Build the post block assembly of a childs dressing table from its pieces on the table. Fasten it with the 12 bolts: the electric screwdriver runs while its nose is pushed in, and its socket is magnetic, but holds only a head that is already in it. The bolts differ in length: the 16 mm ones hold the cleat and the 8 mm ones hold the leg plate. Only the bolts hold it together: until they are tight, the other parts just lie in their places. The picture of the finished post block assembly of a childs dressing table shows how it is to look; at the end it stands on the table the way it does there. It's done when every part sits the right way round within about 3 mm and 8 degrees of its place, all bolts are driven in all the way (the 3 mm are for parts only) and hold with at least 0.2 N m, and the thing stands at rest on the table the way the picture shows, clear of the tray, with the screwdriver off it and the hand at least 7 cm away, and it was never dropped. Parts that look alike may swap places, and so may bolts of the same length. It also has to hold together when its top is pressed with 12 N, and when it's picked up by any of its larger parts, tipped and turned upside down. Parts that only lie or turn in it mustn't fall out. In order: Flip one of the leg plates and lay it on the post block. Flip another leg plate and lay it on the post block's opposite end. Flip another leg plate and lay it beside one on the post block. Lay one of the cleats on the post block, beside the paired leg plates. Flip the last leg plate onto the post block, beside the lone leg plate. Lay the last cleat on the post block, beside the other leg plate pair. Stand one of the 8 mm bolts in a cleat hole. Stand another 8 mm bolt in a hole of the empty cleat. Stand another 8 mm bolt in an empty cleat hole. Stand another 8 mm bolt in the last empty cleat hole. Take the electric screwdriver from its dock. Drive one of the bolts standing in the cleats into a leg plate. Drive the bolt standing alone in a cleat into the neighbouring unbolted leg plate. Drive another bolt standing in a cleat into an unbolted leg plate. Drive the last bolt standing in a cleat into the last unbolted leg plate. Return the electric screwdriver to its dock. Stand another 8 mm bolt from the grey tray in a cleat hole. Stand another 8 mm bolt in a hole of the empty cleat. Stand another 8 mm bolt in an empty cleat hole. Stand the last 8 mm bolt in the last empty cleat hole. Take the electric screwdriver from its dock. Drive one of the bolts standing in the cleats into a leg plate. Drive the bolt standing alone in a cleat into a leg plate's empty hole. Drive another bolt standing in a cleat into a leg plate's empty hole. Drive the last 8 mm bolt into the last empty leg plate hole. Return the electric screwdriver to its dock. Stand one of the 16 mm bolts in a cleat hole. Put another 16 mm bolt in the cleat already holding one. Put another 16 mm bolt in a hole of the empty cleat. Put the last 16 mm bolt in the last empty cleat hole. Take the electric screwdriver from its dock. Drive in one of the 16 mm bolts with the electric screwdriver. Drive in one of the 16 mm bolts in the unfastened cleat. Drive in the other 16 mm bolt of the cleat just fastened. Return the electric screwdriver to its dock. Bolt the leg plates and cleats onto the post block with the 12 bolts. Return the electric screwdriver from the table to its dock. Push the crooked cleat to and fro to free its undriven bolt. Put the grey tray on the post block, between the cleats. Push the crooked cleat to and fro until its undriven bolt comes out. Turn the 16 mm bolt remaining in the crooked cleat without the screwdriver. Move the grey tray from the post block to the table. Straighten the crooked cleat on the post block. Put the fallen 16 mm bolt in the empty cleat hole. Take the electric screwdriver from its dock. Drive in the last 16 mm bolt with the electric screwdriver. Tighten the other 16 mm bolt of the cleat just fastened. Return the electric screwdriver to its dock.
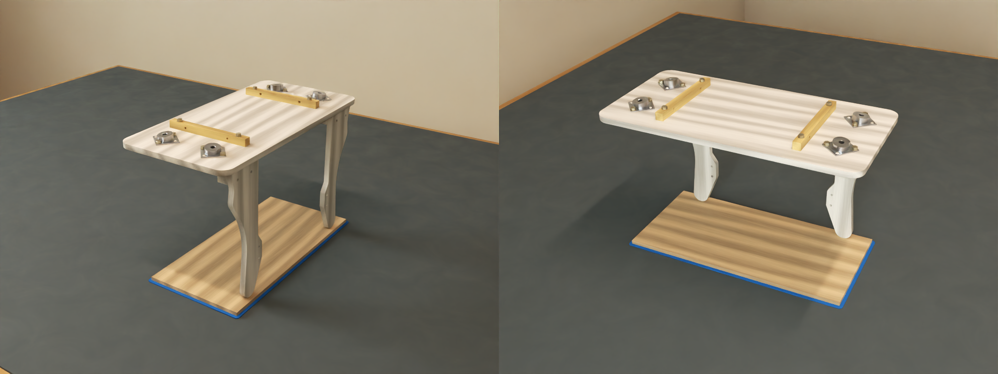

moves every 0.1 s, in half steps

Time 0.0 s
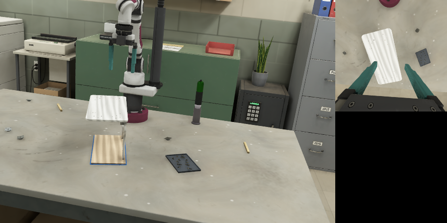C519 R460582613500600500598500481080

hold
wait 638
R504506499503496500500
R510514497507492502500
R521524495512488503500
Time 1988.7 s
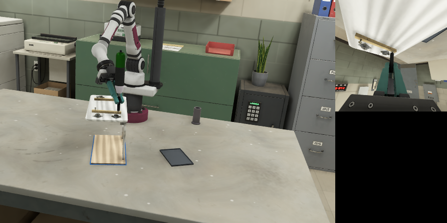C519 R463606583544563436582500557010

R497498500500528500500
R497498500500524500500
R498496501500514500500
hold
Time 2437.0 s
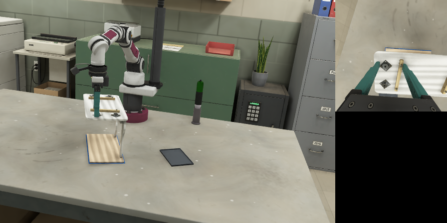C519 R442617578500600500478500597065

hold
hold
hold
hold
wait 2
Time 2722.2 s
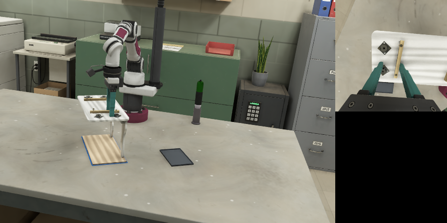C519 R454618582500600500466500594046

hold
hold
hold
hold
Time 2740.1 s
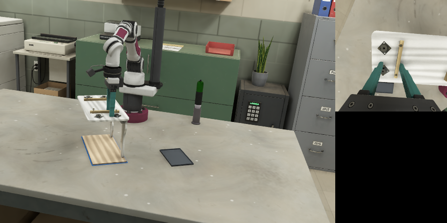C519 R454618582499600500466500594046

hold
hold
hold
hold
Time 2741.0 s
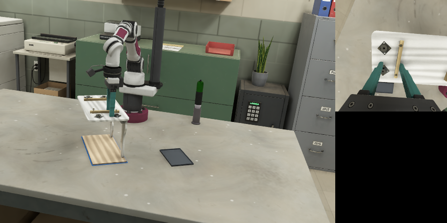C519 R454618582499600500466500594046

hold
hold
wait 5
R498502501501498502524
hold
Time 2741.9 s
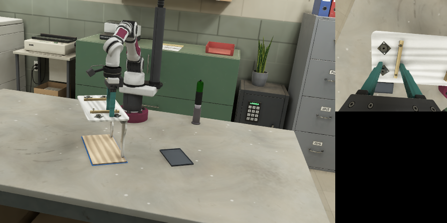C519 R454618582499600500466500594057

hold
hold
hold
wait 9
R503500500
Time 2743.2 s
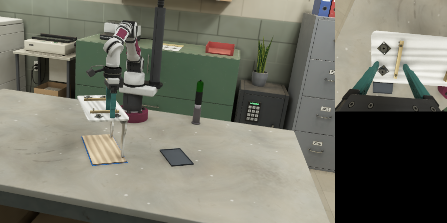C519 R454618582499600500465499594070

R507498502
R510498503500502500500
R511498502
R512500503500504500500
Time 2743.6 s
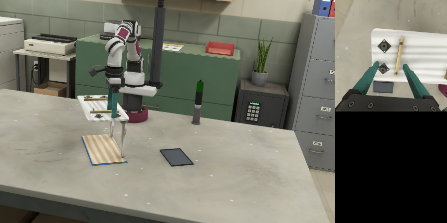C519 R456618582498600500466499594070

R512500503
R511500504502502499500
R515500504500502497500
R514502505
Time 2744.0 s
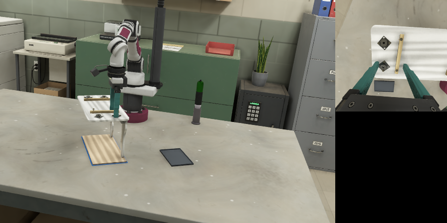C519 R458618583499600501468499595070

R512500503500502500500
R512500503500504500500
R510500503
R510500503500502500500
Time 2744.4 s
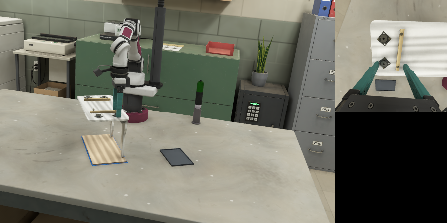C519 R461618584499600500471500596070

R511500502502502499500
R512500503502504499500
R512500503
R510500503500502500500
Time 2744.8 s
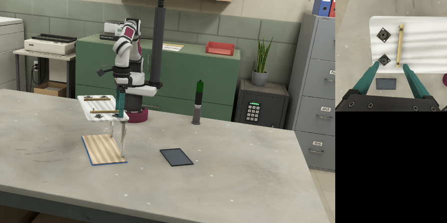C519 R463618584499600501473499596070

R506500501
R503500500
hold
hold
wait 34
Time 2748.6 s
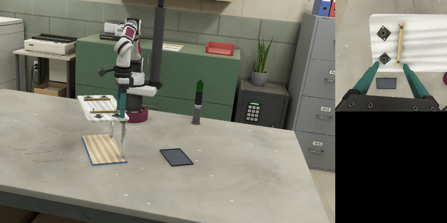C519 R464618584499600501473499596070

R500500500500500500482
hold
hold
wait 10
R500500500500500500494
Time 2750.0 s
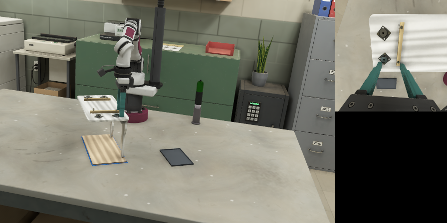C519 R464618584499600501473499596052

hold
hold
R500500500500500500494
hold
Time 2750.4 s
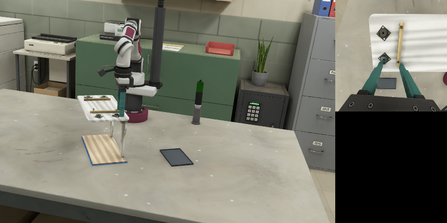C519 R464618584499600501473499596047

hold
hold
hold
hold
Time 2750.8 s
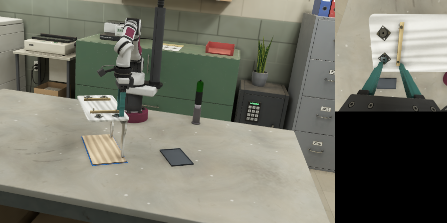C519 R464618584499600501473499596047

hold
hold
hold
hold
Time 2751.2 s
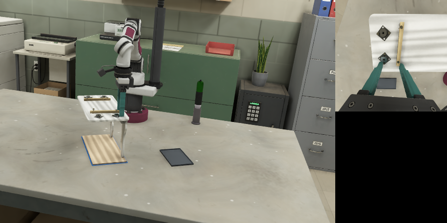C519 R464618584499600501473499596047

hold
hold
hold
hold
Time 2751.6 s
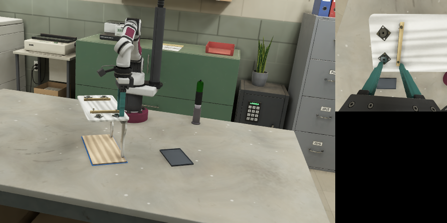C519 R464618584499600501473499596047

hold
hold
hold
hold
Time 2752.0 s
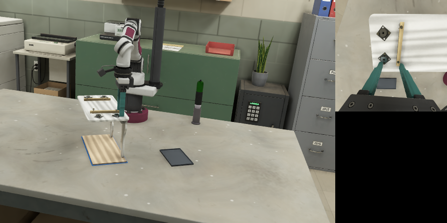C519 R464618584499600501473499596047

hold
hold
hold
hold
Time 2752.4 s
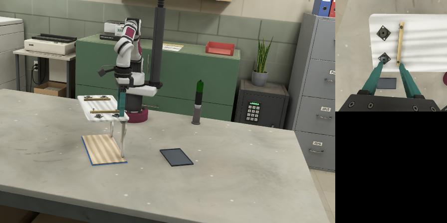C519 R464618584499600501473499596047

hold
hold
hold
hold
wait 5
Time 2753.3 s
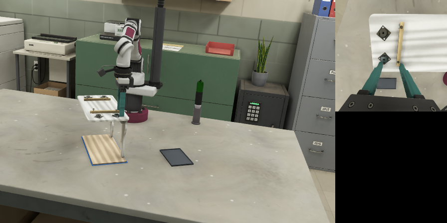C519 R464618584499600501473499596047

hold
hold
hold
hold
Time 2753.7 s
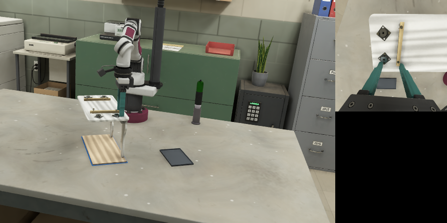C519 R464618584499600501473499596047

hold
hold
hold
hold
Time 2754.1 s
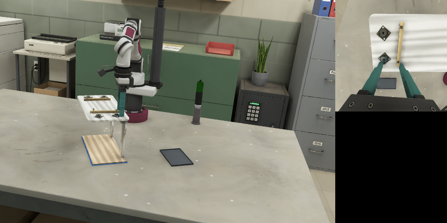C519 R464618584499600501473499596047

hold
hold
hold
hold
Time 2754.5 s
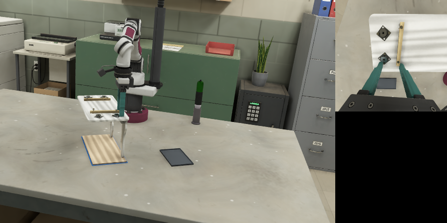C519 R464618584499600501473499596047

hold
hold
hold
hold
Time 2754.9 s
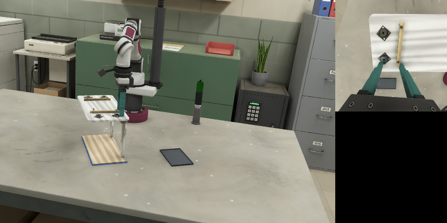C519 R464618584499600501473499596047

hold
hold
hold
hold
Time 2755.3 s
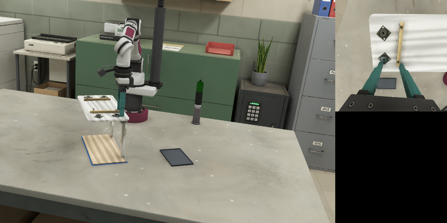C519 R464618584499600501473499596047

hold
hold
hold
hold
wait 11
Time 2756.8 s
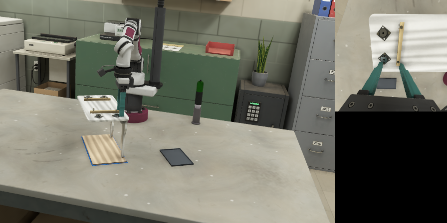C519 R464618584499600501473499596047

hold
hold
hold
hold
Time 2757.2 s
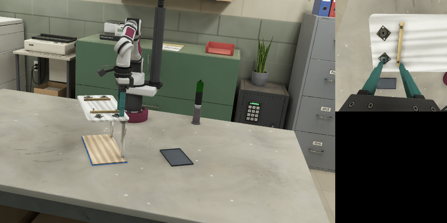C519 R464618584499600501473499596047

hold
hold
hold
hold
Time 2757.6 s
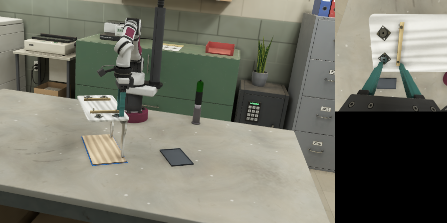C519 R464618584499600501473499596047

hold
hold
hold
hold
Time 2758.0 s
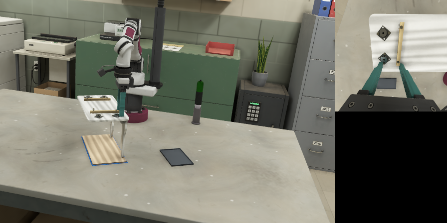C519 R464618584499600501473499596047

hold
R502500499500502500492
hold
hold
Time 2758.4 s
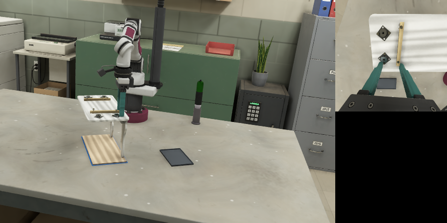C519 R464618584499600501473499596047

hold
R502500499500500500500
hold
hold
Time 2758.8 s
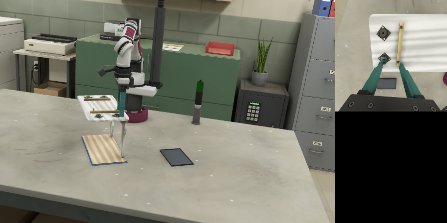C519 R464618584499600501473499596047

hold
hold
hold
hold
